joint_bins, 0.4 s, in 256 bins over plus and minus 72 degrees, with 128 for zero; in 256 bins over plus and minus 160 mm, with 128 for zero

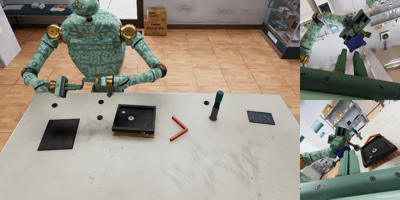R joints 56 34 -45 101 142 -55 -21, 509 -11 252, 0 100 0, 87 0 -50, 2. L joints 57 43 -50 111 -52 42 67, 478 22 279, 3 -100 8, 85 7 52, 17. Torso joints 243. Base. Camera 1412 388 991, -74 -1 -68, -1 100 0

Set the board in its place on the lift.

128 128 128 128 128 128 128 0 129 127 127 128 128 127 129 39 128 128 128 128
